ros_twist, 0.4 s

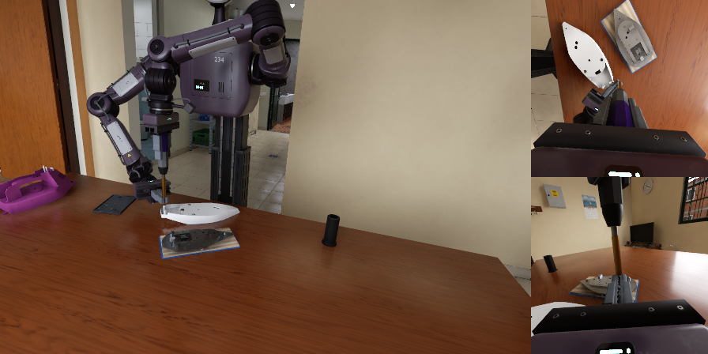R 438 -13 98, 59 81 -1, 81 -59 0, 2. L 443 -6 247, 0 0 -100, 100 -1 0, 29. Base. Camera 1191 495 493, -92 -22 -32, -26 96 8

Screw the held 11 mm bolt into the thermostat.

right_twist: {linear: {x: -0.002, y: -0.004, z: -0.002}, angular: {x: 0.00, y: 0.00, z: 0.00}}
right_gripper: {position: 0.017}
left_twist: {linear: {x: 0.002, y: 0.000, z: 0.001}, angular: {x: 0.00, y: 0.00, z: 0.00}}
left_gripper: {position: 0.000}
cmd_vel: {linear: {x: 0.000, y: 0.000}, angular: {z: 0.000}}
